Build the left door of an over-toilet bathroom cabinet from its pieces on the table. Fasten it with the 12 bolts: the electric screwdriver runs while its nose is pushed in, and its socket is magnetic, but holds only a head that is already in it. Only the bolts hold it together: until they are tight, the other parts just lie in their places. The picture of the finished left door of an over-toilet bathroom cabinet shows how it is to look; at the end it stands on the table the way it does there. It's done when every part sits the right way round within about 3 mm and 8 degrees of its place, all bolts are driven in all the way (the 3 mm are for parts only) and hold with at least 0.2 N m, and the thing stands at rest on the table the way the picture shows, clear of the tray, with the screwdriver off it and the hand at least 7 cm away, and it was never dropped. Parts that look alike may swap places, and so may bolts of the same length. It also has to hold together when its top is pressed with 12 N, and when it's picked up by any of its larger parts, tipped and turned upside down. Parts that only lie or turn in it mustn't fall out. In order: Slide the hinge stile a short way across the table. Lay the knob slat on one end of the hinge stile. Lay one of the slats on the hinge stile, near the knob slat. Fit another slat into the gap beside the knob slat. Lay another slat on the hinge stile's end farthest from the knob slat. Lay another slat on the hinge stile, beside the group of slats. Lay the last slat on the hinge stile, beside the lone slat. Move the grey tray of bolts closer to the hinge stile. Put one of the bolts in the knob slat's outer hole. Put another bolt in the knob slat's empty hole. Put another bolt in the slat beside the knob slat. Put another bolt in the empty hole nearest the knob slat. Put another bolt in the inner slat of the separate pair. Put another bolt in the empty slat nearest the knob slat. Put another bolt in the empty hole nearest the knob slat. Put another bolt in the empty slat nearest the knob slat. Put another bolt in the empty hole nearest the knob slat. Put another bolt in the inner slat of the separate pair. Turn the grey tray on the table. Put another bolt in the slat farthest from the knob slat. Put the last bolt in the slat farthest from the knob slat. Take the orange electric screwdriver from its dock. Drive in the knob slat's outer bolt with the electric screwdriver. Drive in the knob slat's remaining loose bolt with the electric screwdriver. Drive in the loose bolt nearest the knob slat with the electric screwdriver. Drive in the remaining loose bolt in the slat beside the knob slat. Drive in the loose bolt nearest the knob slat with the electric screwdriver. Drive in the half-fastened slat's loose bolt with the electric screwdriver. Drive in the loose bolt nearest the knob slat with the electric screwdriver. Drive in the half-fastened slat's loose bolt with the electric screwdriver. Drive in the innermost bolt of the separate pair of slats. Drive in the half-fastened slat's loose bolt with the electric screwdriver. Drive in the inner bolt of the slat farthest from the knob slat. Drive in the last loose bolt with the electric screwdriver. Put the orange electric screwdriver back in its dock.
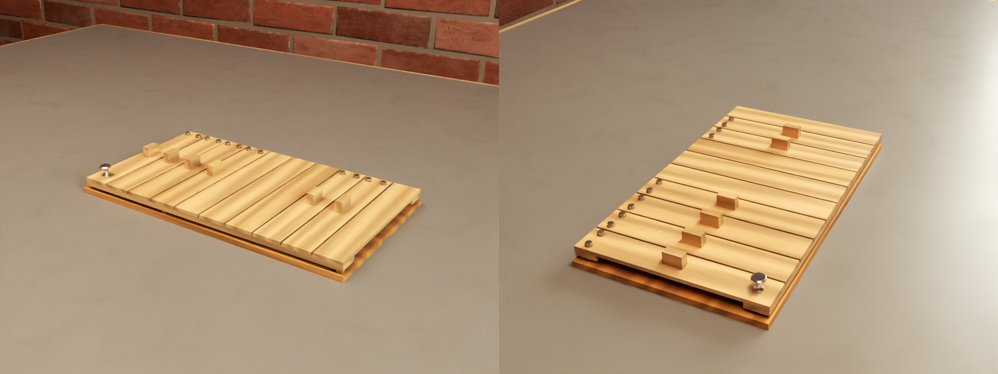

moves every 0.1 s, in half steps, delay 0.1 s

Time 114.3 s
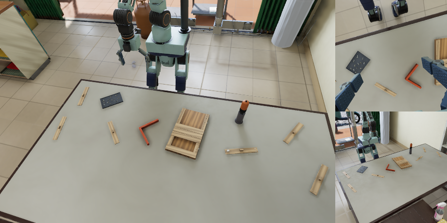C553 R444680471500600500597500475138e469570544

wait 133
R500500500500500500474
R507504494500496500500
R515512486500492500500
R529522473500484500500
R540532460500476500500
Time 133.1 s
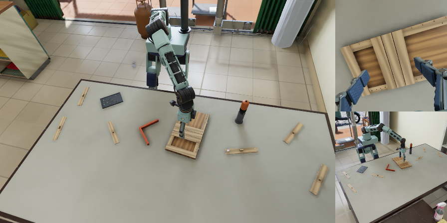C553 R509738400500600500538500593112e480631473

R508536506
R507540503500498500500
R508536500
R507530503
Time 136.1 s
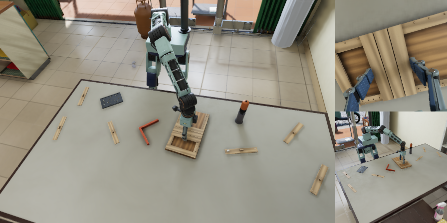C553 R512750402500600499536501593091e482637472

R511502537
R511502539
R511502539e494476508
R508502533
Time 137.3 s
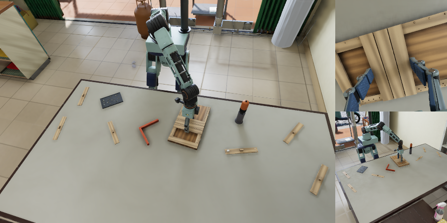C553 R515750416499600499537501593091e481626475

R500502500
hold
hold
hold
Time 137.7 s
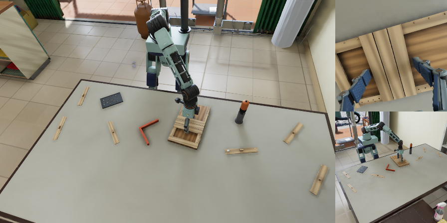C553 R515751416499600500537500593106e481627475

hold
hold
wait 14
R500496500
R500490500
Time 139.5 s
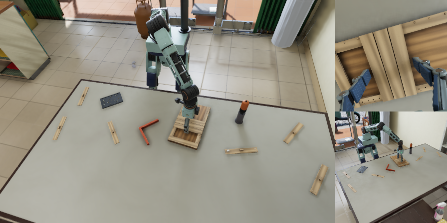C553 R515751416500600500537500593106e481627475

R500480500
R498466500
R498448500
R500430502
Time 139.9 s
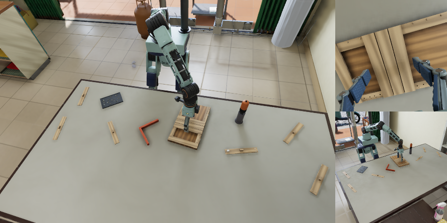C553 R515745416500600500536500593106e480622477

R502418501500500500500
R506410501
R504410501
R500408500
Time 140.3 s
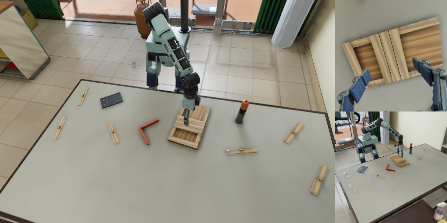C553 R516729416500600499536501593106e479613481

R496410501
R500412500
R500414502
R499416504
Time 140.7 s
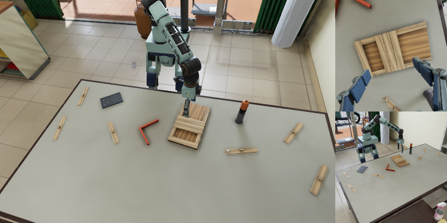C553 R516709416500600499536501593106e478604487

R499414502
R500414498
R499426496
R499440496
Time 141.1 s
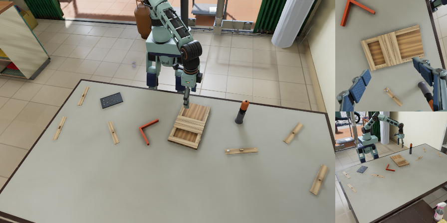C553 R515689417500600499536501593106e478598492

R501454496
R501474498
R500488500
hold
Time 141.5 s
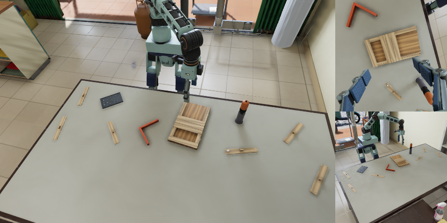C553 R515679416500600500536500593106e479597494

hold
R500500500
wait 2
B500502500
B500504500
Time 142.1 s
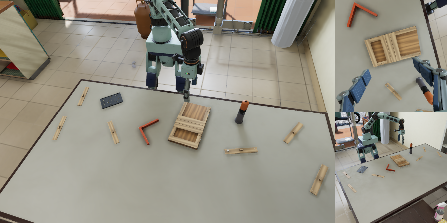C553 R515678416500600500536500593106e479596494

B500506500
B500508500
B500510500
B500512500
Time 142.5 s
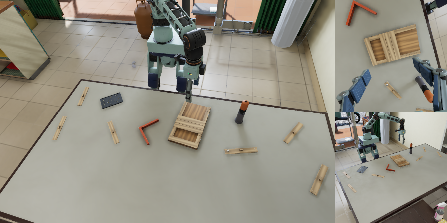C553 R519678415500600500536500593106e482596493

B500513500
B500515500
B500518500
B500520500
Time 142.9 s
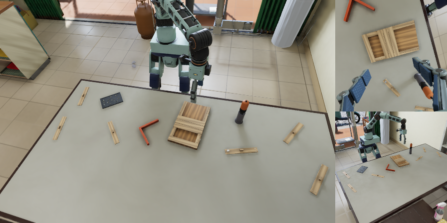C553 R525678414500600500536500593106e489596491

B500522500
B500523500
B500525500
B500527500
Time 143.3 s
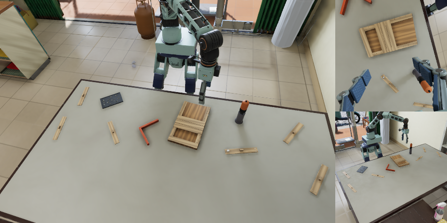C553 R534678412500600500536500593106e496596490

B500528500
B500529500
B500531500
B500532500
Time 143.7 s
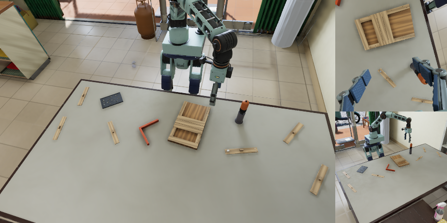C553 R546678409500600500536500593106e508596487

B500533501
B500535501
B500536500
B500536500
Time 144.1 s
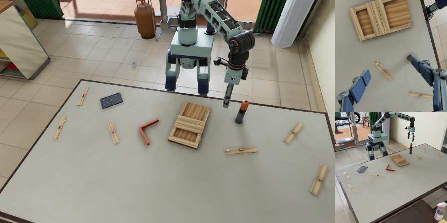C553 R561678405500600500536500593106e522596483

B500537500
B500538500
B500539500
B500539500
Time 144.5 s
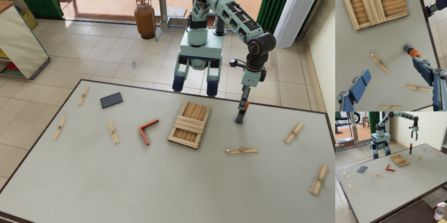C553 R579678400500600500536500593106e542596478

B500539500
B500540500
B500540500
B500540500
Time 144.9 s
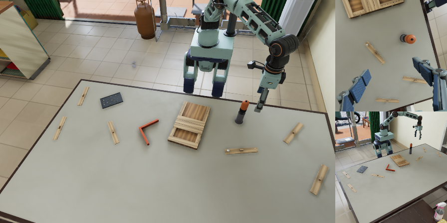C553 R596678396500600500536500593106e559596474

B500540500
B500541500
B500540500
B500540500
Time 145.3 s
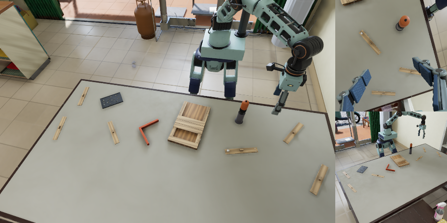C553 R611678392500600500536500593106e572596470

B500538501
B500538501
B500538500
B500537500
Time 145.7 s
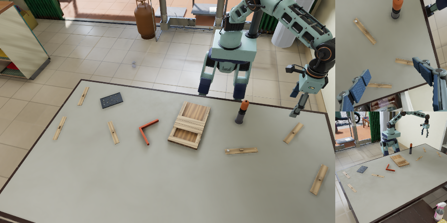C553 R630678388500600500536500593106e593596465

B500536500
B500535500
B500533500
B500532500
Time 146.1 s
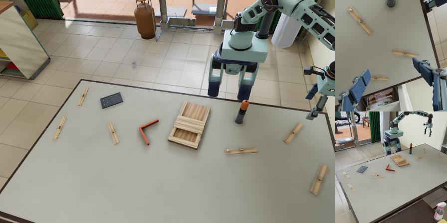C553 R643678384500600500536500593106e605596462

B500532500
B500531500
B500529500
B500527500
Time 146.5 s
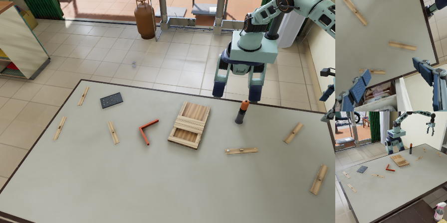C553 R657678381500600500536500593106e618596459

B500525500
B500524500
B500522500
B500520500
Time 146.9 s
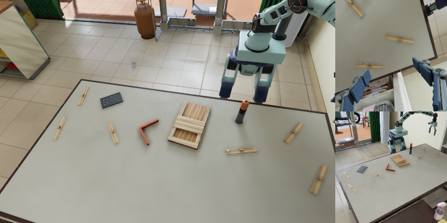C553 R667678378500600500536500593106e629596456

B500518500
B500517500
B500515500
B500513500
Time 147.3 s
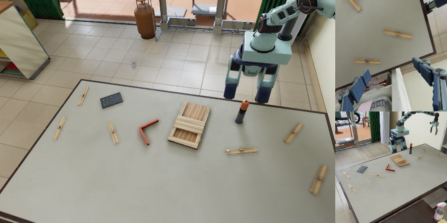C553 R675678376500600500536500593106e637596454

B500510500
B500508500
B500506500
B500504500
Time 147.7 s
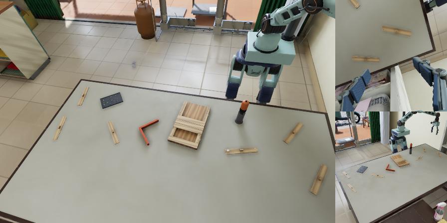C553 R679678375500600500536500593106e642596453

hold
hold
hold
hold
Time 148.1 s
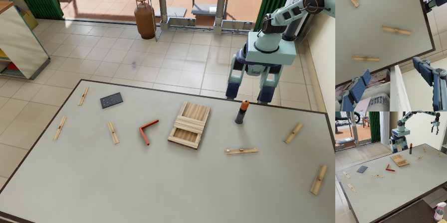C553 R680678375500600500536500593106e643596453

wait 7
R500504500
R500516500e500516500
R500532500e500534500
R500544500e500548500
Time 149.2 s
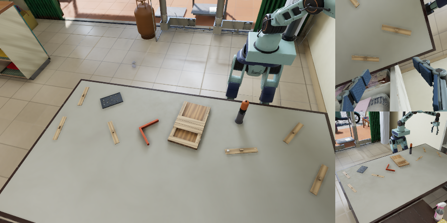C553 R680681375500600500536500593106e643600453

R500550500e500552500
R500554500e500556502
R500550500e500554502
R500536500e501544504
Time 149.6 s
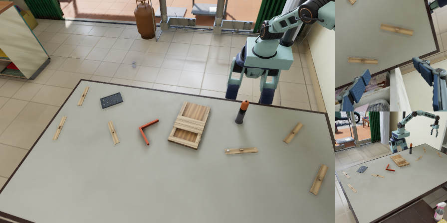C553 R680692375500600500536500593106e643611452

R500518500
hold
hold
hold
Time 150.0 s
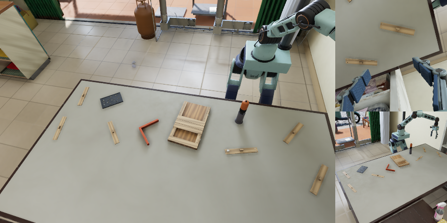C553 R680696375500600500536500593106e643613453

hold
hold
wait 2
R496502499500502500460
R485506499500504500460
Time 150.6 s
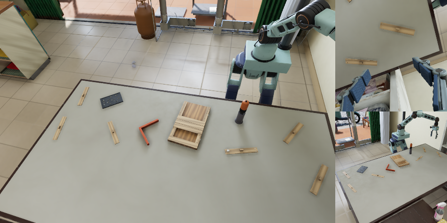C553 R679696375500600500536500593103e643613453

R471512499500508500460
R454518498500516500460
R436526498500522500461
R419532496500528500500
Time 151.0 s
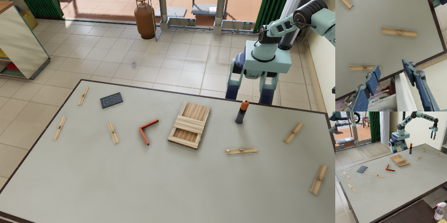C553 R672699375500600500545500589052e640613453

R409538497500532500500
R405544496500534500500
R403544496500536500500
R401544496500536500500
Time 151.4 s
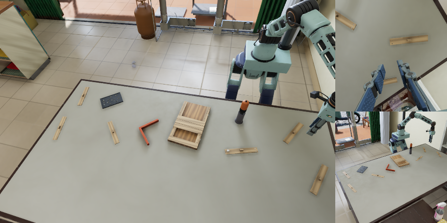C553 R649709374500600500568500573034e630612454

R401542496500534500500
R403540496500534500500
R401542496500536500500
R396542495498536500500
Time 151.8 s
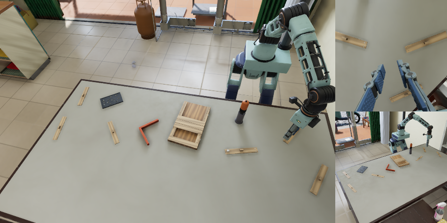C553 R628719374500600500585500553034e622615453

R396540495498534500500
R395540498500534502500
R397542497500534502500
R401542496500534500500
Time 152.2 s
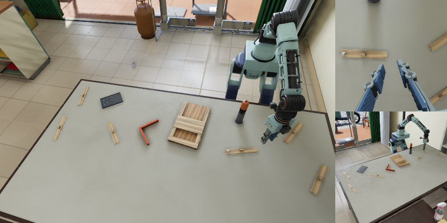C553 R608727373500600500595500532034e616619452

R407540497498534500500
R418540499499528502500
R438538498499522502500
R458534497500516500500
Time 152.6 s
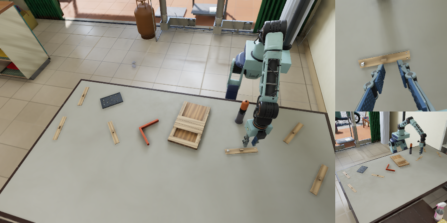C553 R589735373500600500600500509034e608627449

R475528500500508500500
R490520500
R498510500e495508503
hold
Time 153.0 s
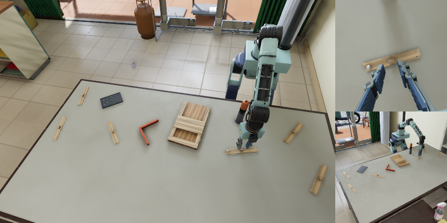C553 R584741372500600500600500503034e605633448

R500500500
hold
hold
hold
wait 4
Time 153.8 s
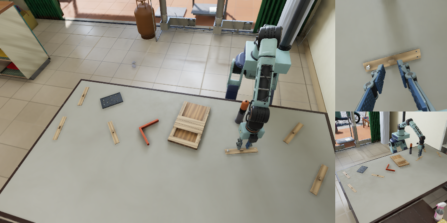C553 R584741372500600500600500503034e605633448

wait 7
R500502500
R500508500
R500518502
R502528501
R502534500
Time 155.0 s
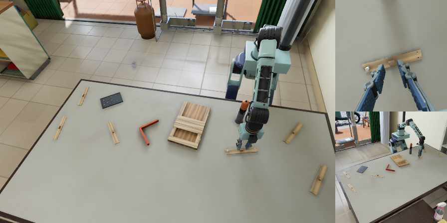C553 R584745373500600500600500503034e605635447

R502534500
R501528498
R500520500
R500512500
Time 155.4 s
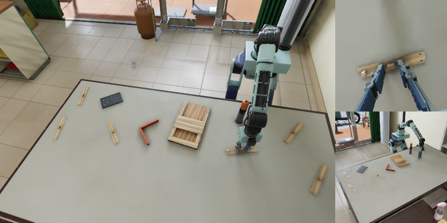C553 R585751372500600500600500503034e604638445

hold
hold
R500502500500500500476
hold
hold
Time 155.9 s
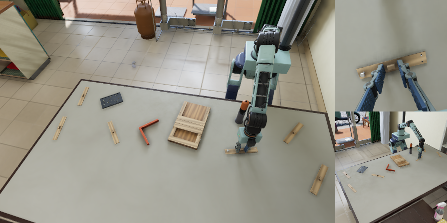C553 R585751372500600500600500503034e604638445

hold
hold
hold
hold
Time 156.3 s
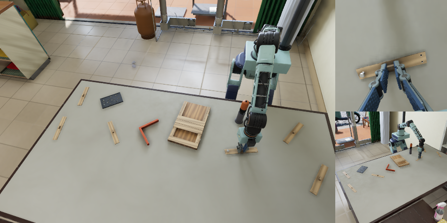C553 R585752372500600500600500503017e604638445

R500500500500500500504
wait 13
R500496500
R500488500
R500478502
R499468502
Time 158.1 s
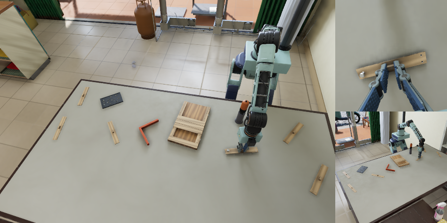C553 R585750372500600500600500503017e604637446

R493462506
R486458511500502500500
R471460523500504500500
R457466535500506500500
